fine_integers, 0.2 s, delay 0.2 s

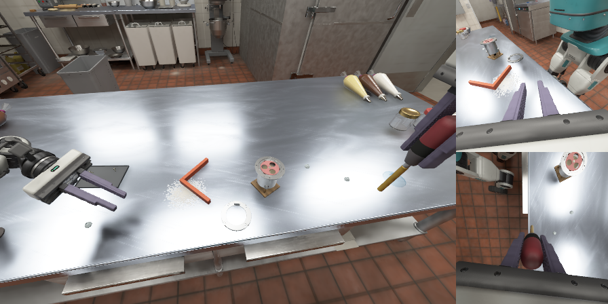R 384 -368 263, 0 0 -100, 100 2 0, 36. L 384 291 88, -24 -86 -45, -96 27 -2, 27. Base. Head 0 45. Camera 151 0 499, 71 0 -71, 0 -100 0
38379,-36773,26337,-21998,-22416,-28,3565,38398,29136,8832,12853,-17164,8062,2671,0,0,0,-11,7861

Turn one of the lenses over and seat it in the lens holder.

38371,-36760,26446,-22004,-22410,-12,2566,35762,37477,6419,12489,-17789,7325,2620,3,1,0,5,7861
